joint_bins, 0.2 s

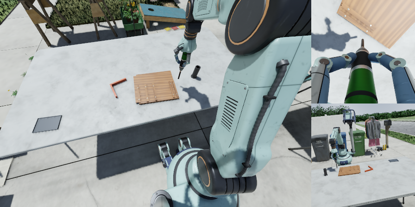R joints 10 19 85 2 66 -10, 504 -91 213, 0 -1 -100, 100 -1 0, 27, tips 0 -22 146, 17 10 147, -20 13 146. Torso joints 180. Base. Head -14 62. Camera 41 195 650, 46 -11 -88, -24 -97 0

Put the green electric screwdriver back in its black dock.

138 132 113 130 140 118 23 128 128 128 128 128 128 128 128 128 128 128 128 128 128 128
